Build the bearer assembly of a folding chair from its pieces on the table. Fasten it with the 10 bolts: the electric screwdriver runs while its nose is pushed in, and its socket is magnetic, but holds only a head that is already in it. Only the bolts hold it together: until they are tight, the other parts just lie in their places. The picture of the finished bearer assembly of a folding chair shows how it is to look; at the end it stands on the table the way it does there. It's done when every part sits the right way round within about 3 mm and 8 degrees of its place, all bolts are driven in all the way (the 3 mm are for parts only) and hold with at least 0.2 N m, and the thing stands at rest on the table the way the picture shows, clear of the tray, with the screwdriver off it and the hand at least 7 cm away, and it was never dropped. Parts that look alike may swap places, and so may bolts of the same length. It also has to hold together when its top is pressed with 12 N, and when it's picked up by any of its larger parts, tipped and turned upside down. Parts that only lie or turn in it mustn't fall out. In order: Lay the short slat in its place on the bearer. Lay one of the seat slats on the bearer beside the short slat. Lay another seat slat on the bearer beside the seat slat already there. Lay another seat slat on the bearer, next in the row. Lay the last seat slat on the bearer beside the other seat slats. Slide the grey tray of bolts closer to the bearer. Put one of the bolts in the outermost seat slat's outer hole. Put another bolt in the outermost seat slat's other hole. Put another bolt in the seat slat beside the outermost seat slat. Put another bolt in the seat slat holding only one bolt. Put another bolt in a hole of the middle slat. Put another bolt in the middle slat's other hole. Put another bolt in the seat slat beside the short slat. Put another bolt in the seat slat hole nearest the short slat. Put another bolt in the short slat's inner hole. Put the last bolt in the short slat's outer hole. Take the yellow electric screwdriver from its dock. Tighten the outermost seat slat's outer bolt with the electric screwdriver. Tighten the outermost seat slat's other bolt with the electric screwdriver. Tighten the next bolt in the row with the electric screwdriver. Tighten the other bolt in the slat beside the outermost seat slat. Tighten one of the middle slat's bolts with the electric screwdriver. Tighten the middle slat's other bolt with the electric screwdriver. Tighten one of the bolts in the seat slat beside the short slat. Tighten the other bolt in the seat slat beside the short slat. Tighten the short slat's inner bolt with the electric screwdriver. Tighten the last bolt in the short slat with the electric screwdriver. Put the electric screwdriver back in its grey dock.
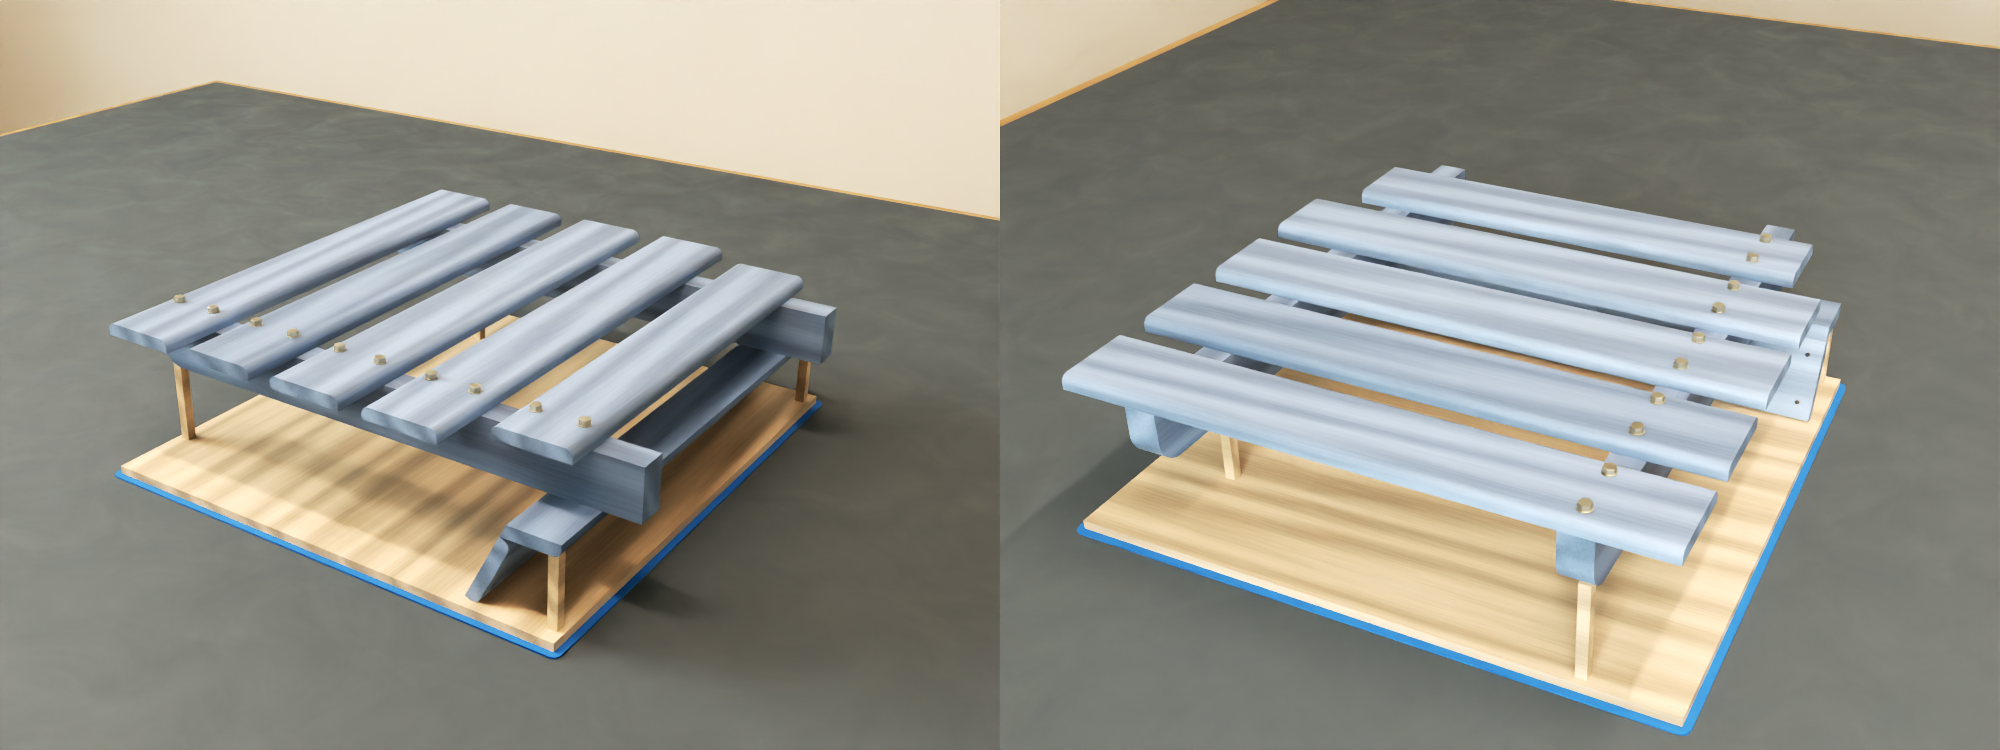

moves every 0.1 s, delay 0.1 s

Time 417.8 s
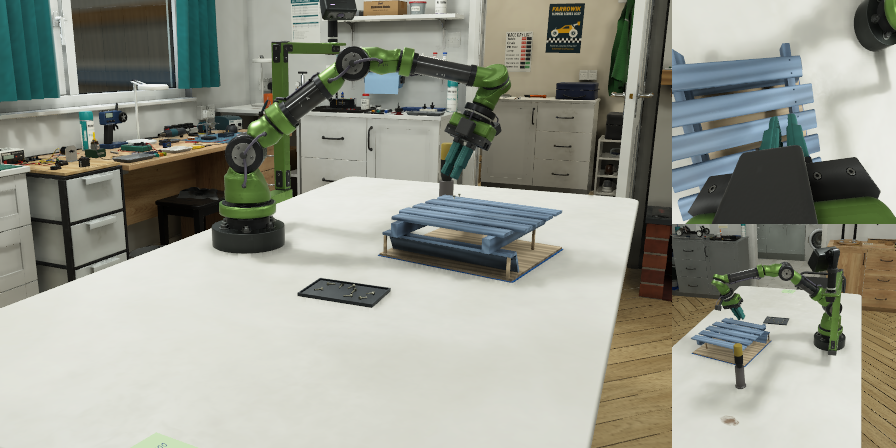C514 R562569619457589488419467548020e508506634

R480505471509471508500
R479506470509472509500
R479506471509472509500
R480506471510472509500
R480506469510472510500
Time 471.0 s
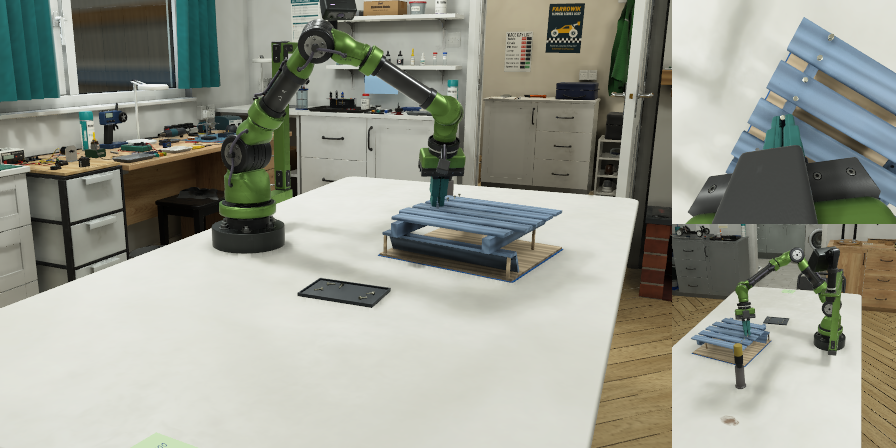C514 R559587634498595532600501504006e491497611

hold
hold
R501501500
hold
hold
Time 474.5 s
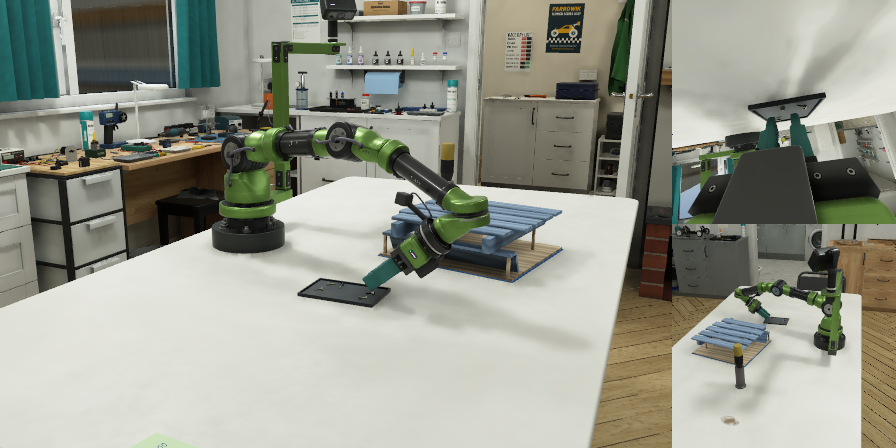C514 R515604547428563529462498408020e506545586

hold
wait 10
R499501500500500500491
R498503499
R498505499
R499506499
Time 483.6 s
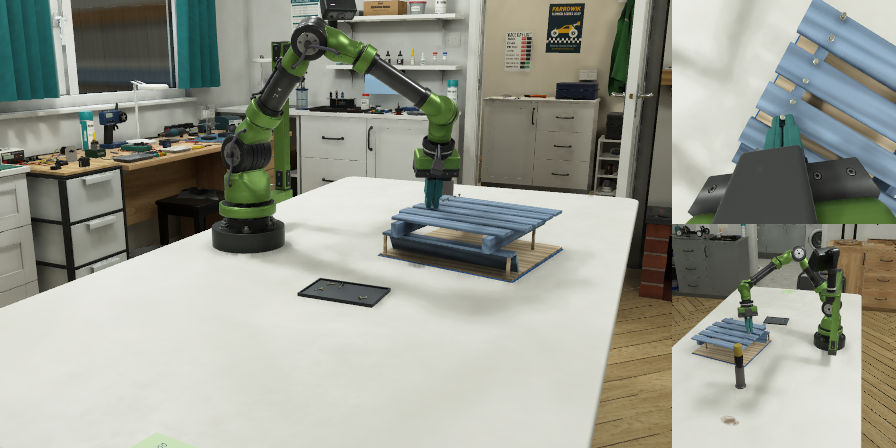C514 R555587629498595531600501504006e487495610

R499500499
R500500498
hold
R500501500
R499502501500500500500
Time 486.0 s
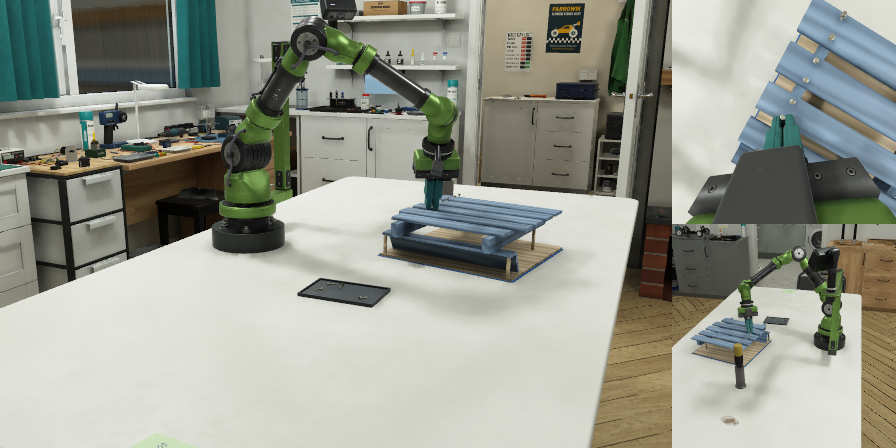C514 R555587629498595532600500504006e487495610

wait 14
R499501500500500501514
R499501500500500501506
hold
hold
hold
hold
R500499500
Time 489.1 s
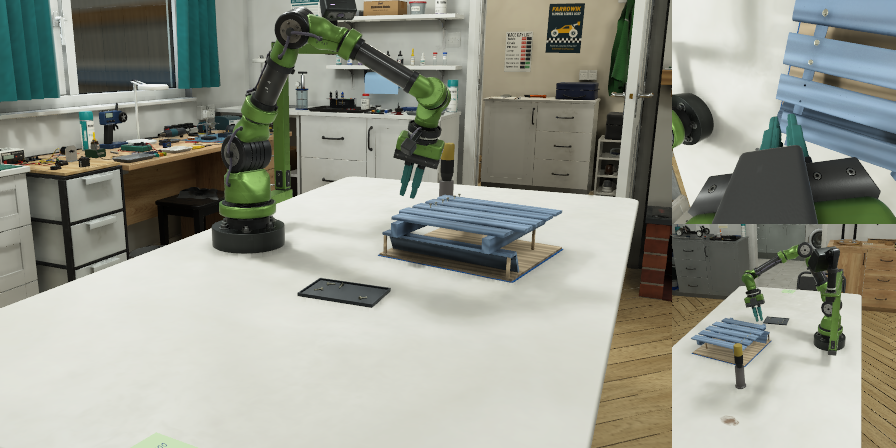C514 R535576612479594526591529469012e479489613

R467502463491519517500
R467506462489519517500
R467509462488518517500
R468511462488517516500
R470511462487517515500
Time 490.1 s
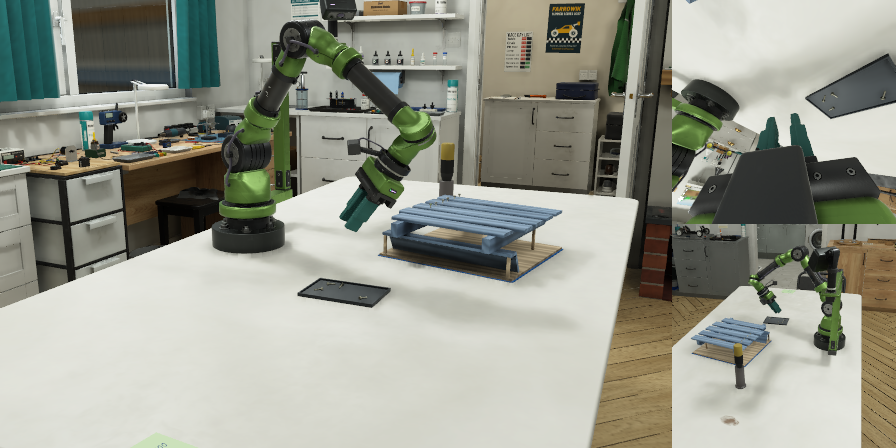C514 R503586573440579514524534409020e486499602

R479526466482514514500
R481525467483513512500
R482523470484512511500
R485521477486509509500
R489518485490506506500
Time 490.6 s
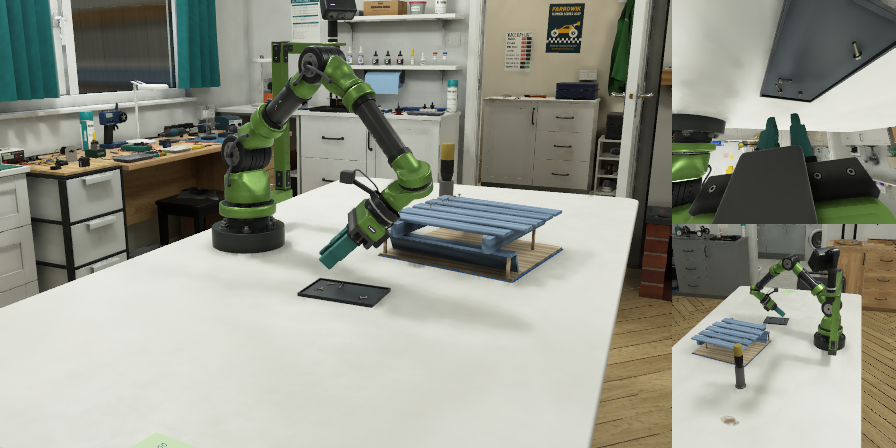C514 R492599556425566509495507400020e495512594

R494513492494503503500
R498507497
R501503499499500500500
R501501500
hold
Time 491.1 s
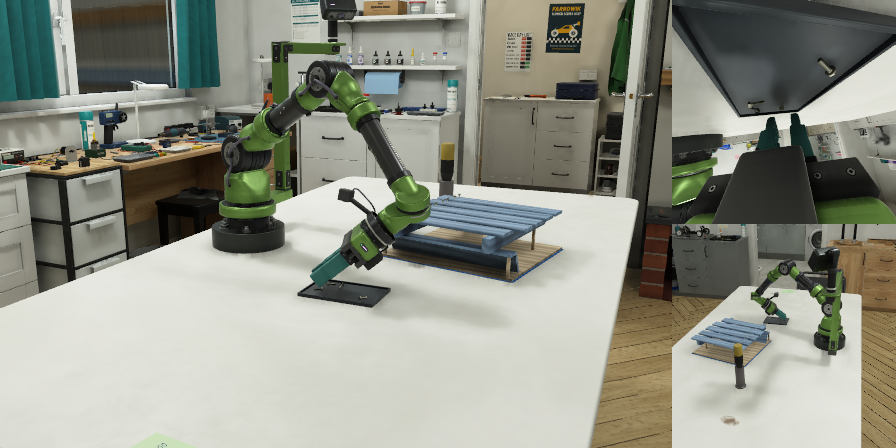C514 R490604553423563507490499400020e497515592

hold
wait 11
R500501500500500500491
R500503500
R501505500
R501505499
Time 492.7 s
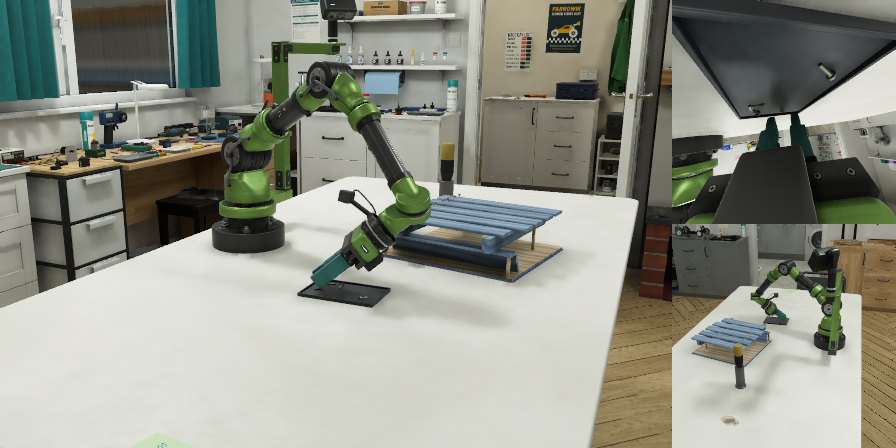C514 R490605553423563507491499400020e497516592

R501504499
R500503500
hold
R499502500
hold
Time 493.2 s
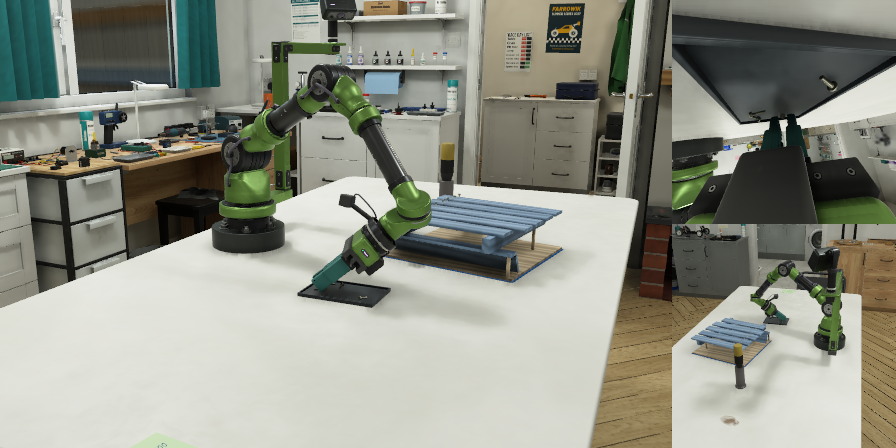C514 R490607553423563507491499400011e498517592

hold
R500500500500501500500
hold
hold
hold
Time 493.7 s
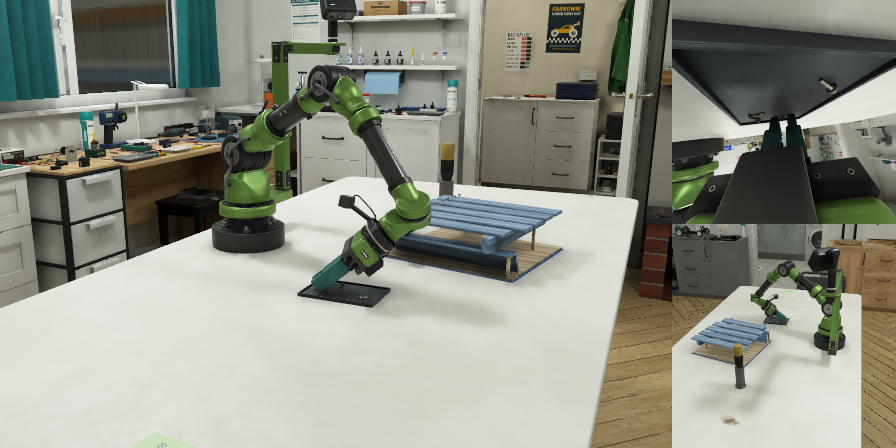C514 R490607553423563507490499401011e498517591

hold
hold
hold
hold
hold
hold
R500500500500500500489
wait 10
R501498501
R502494502502499499500
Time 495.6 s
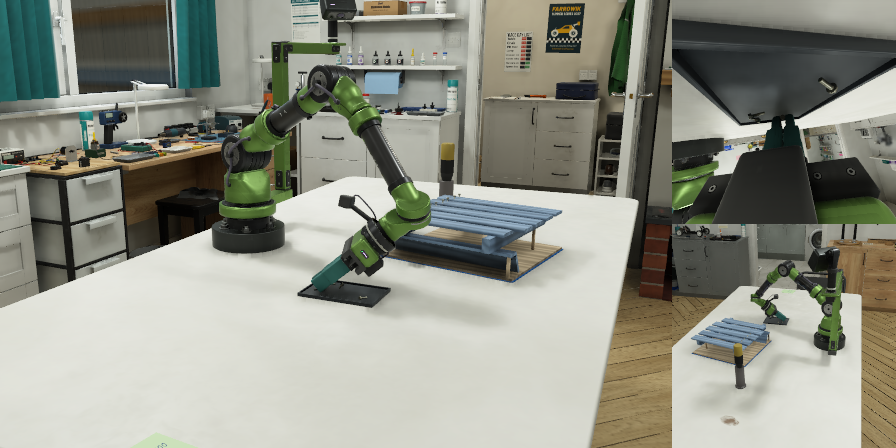C514 R490607553423563507490499401006e498517591

R507488504505497498500
R513483507508495495500
R522478511512491492500
R528474514515489489500
R534471517517486487500
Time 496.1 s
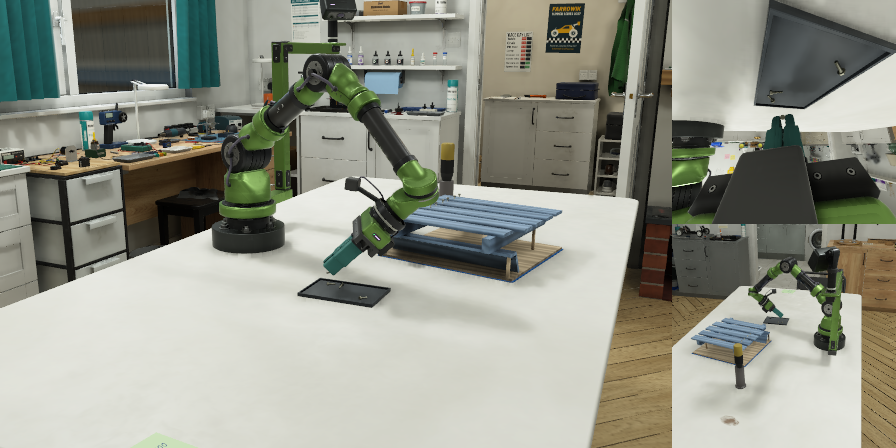C514 R499597557430571510503517401006e495510595

R536470519518485486500
R537470522519484486500
R536472524518483486500
R534477528516482485500
R533481531515482484500
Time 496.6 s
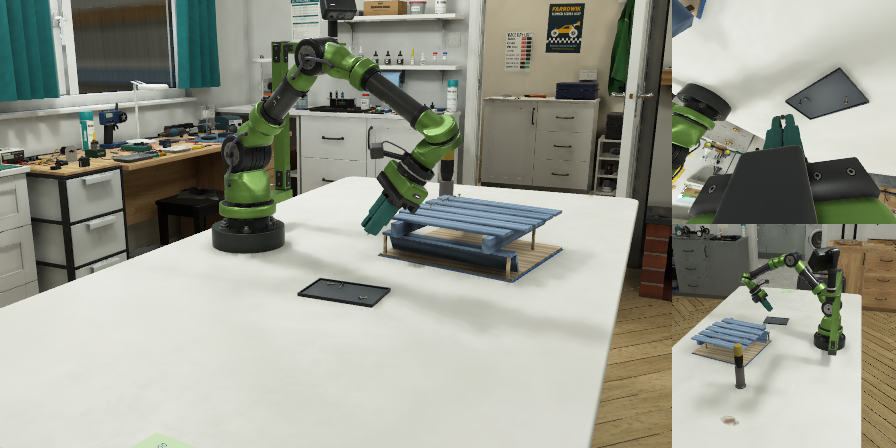C514 R518582569447583516540541418006e490502600

R531483534515482484500
R530484536514481484500
R530486539513481483500
R530489541512481483500
R528494542511480483500
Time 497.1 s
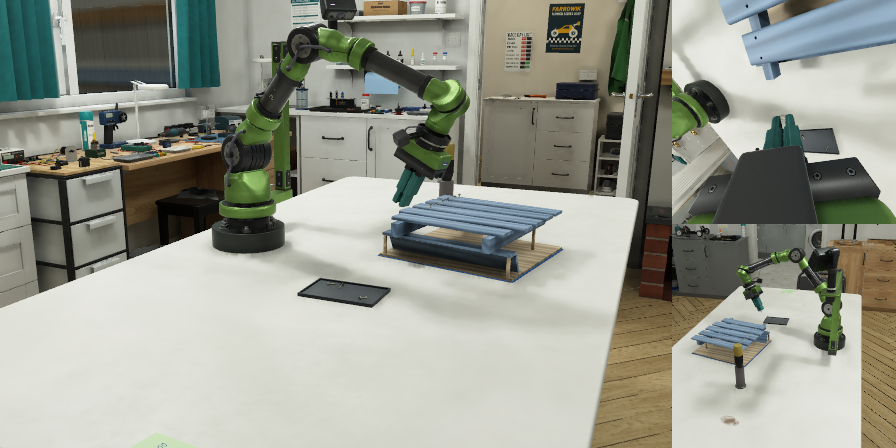C514 R535574589467592522577540450006e486497605

R525499544510480482500
R520504545509480481500
R516508545508480482500e489492504
R513513544507481483500
R511515540506483484500
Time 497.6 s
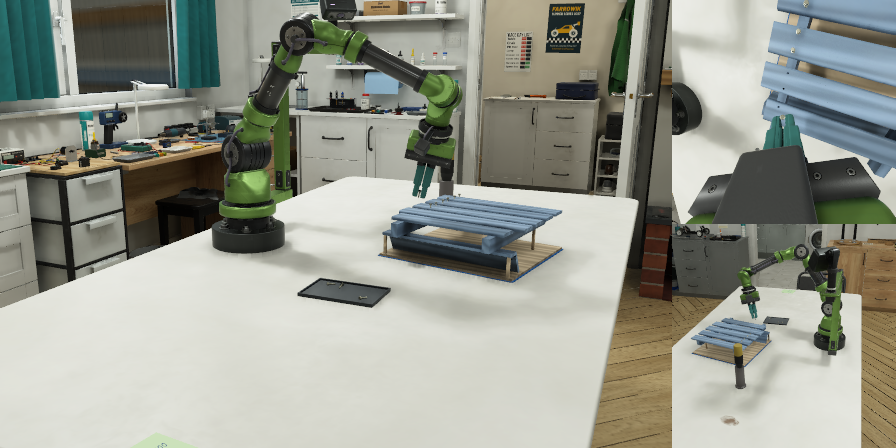C514 R546578612489595529598515489006e482493609

R509515531504487487500
R507513520502491491500
R504510511501495495500
R502508505
R501505502
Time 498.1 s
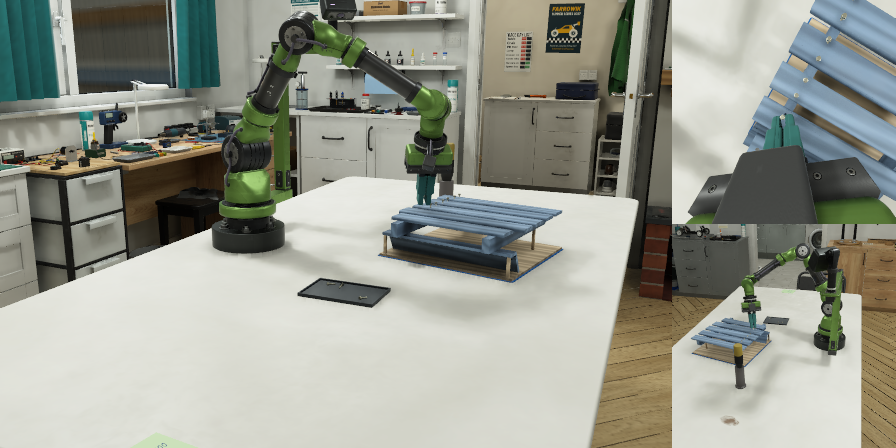C514 R549584623498595532600501504006e482493609

R500503501
hold
hold
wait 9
R500502499
R501503498
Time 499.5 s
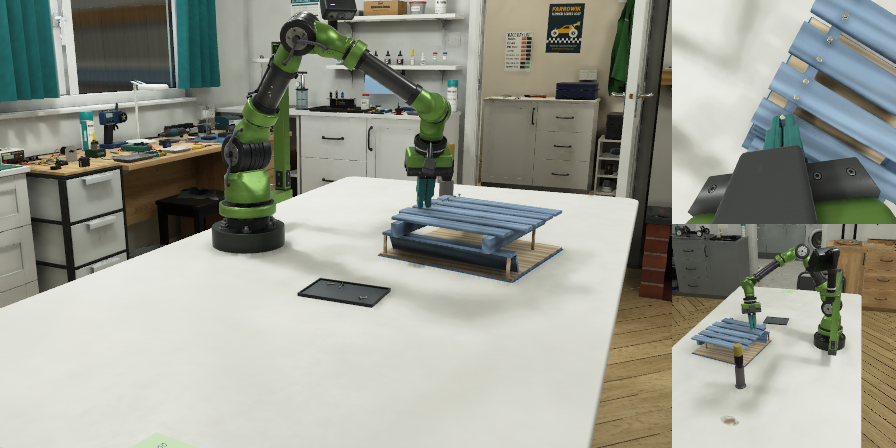C514 R549585623498595532600501504006e483493609

R501503498
R501503499
R501503499
hold
R501502500
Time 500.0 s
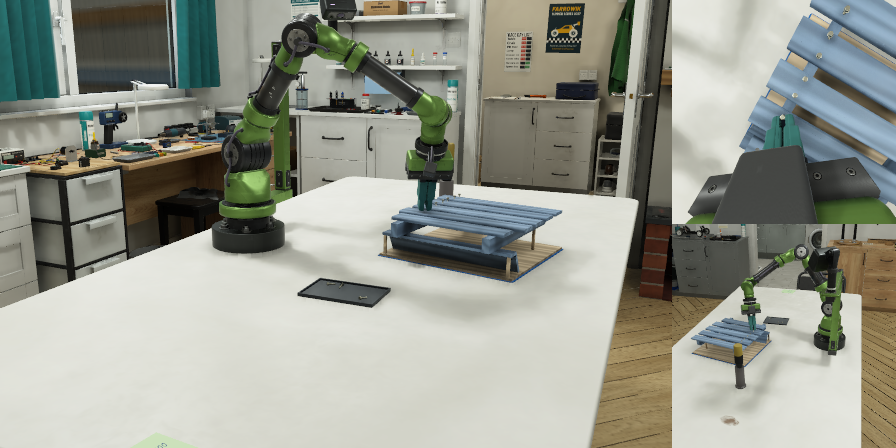C514 R550586622498595532600501504006e483494608

R502502501
R501502502
R500503503
R499503502
R498503502
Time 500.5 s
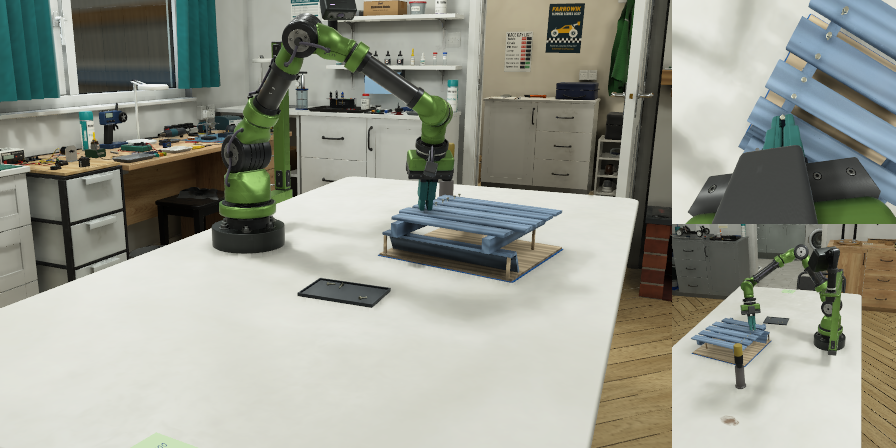C514 R550586622498595532600501504006e484494608

R498502500
hold
R500500498
R500500497
R500501498
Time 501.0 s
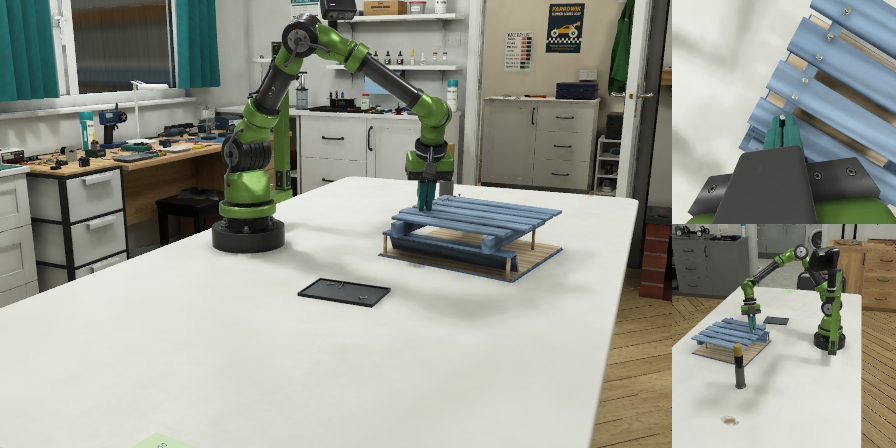C514 R550587623498595532600501504006e484494608

R500502499
hold
R500502499
hold
hold
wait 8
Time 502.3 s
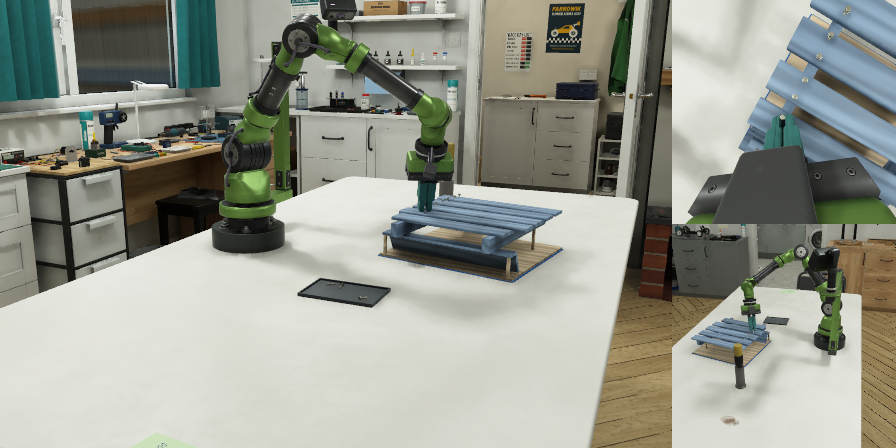C514 R550587623498595532600501504006e484494608

hold
hold
hold
hold
hold
hold
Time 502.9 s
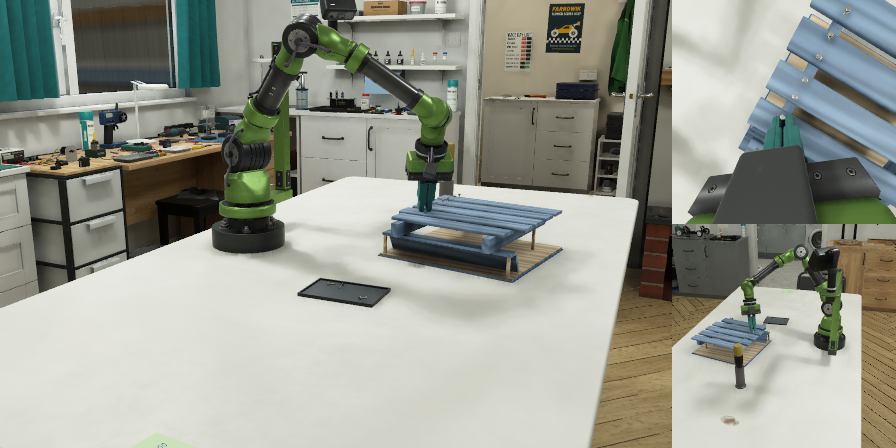C514 R550587623498595532600501504006e484494608

hold
hold
hold
hold
hold
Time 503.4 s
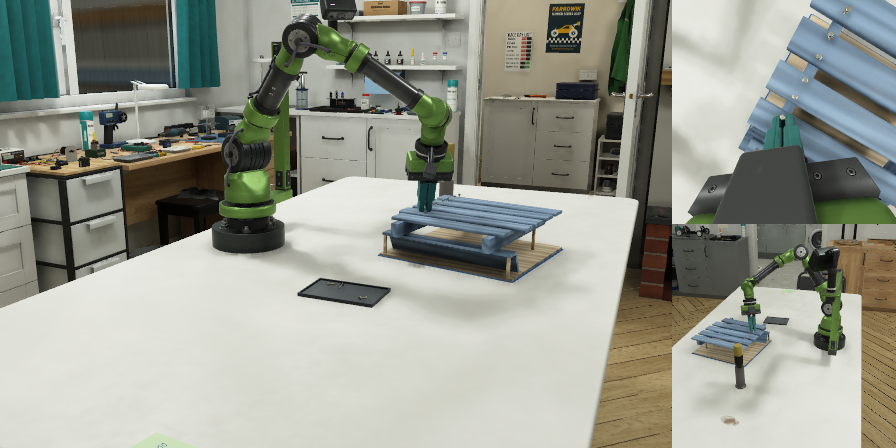C514 R550587623498595532600501504006e484494608

hold
hold
hold
hold
hold
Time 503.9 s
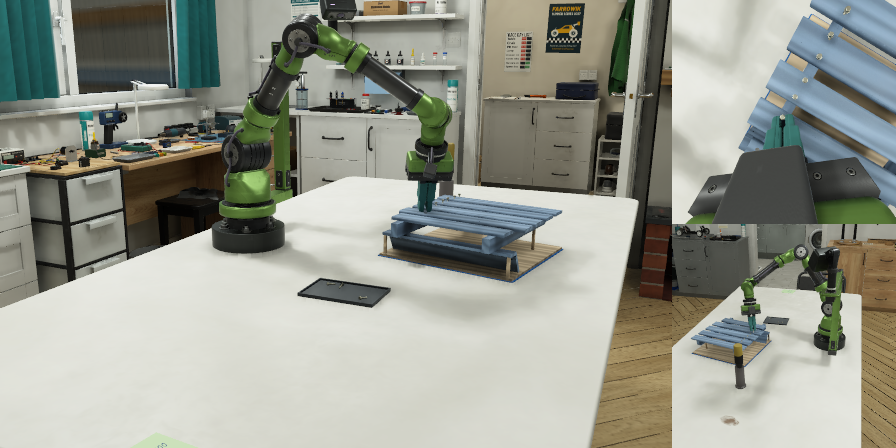C514 R550587623498595532600501504006e484494608

hold
hold
hold
hold
hold
hold
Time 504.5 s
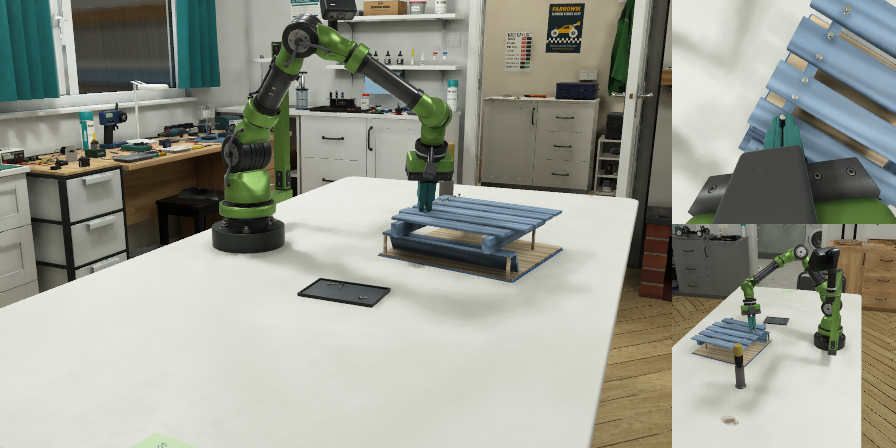C514 R550587623498595532600501504006e484494608

hold
hold
hold
hold
hold
